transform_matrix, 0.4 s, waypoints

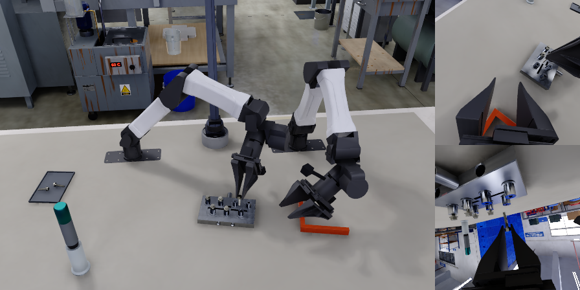R 391 43 84, 76 -39 -52, 46 89 -1, 14. L 467 160 90, 21 -74 -64, -96 -27 -1, 45. Camera 1211 -80 847, -81 6 -58, 8 100 -1
right matrix: -0.466 0.457 0.758 0.391 0.234 0.890 -0.393 0.043 -0.854 -0.006 -0.521 0.084; gripper: 0.014
left matrix: 0.163 -0.964 0.211 0.467 -0.622 -0.266 -0.737 0.160 0.766 -0.011 -0.642 0.090; gripper: 0.045

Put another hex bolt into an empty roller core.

right matrix: -0.466 0.457 0.758 0.394 0.234 0.890 -0.393 0.047 -0.854 -0.006 -0.521 0.080; gripper: 0.010
left matrix: 0.162 -0.964 0.210 0.466 -0.624 -0.265 -0.735 0.160 0.764 -0.012 -0.645 0.090
